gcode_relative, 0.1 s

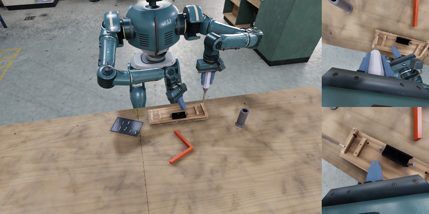R 379 100 40, 39 32 -86, 64 -76 0, 0. L 385 207 200, 0 0 -100, 0 -100 0, 29. Base. Camera 1138 -128 819, -70 10 -70, 16 99 -2

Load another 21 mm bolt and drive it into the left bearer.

T2 G91 G1 X-0.2 Y0.3 Z-1.7 A0.0 B0.0 C0.0 S0.3
